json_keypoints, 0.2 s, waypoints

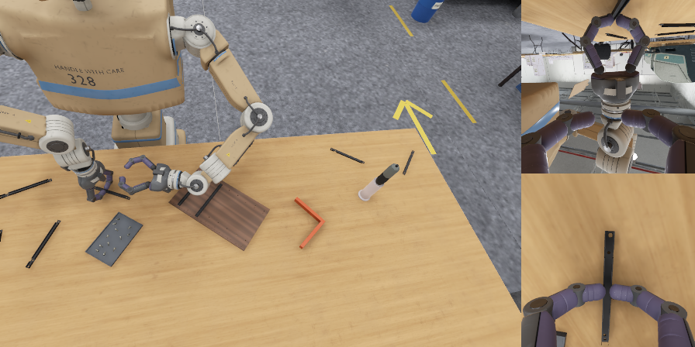R 324 -80 766, 0 0 -100, -90 43 0, 4, tips 0 -11 130, 0 9 131. L 333 12 895, -26 -97 0, 97 -26 0, 28, tips 0 22 130, 0 -22 130. Base. Camera 782 276 1637, -47 19 -86, 17 98 12
{"right": {"points": [323.7, -79.4, 885.7, 334.8, -84.6, 765.8, 313.5, -74.5, 765.7], "thumb": [0.0, -11.0, 130.2], "index": [0.0, 9.2, 131.1]}, "left": {"points": [364.1, 127.8, 894.3, 355.9, 5.7, 894.5, 309.9, 18.1, 894.5], "thumb": [0.0, 22.3, 130.2], "index": [0.0, -21.9, 130.4]}, "base": [0.0, 0.0, 0.000]}

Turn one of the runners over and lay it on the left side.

{"right": {"points": [324.4, -80.9, 916.7, 333.9, -85.3, 796.8, 315.9, -76.8, 796.7], "thumb": [0.0, -2.9, 125.0], "index": [0.0, -3.5, 123.6]}, "left": {"points": [363.9, 127.9, 894.5, 355.8, 5.8, 894.7, 309.8, 18.2, 894.7], "thumb": [0.0, 22.1, 130.4], "index": [0.0, -21.7, 130.3]}, "base": [0.0, -0.3, 0.000]}
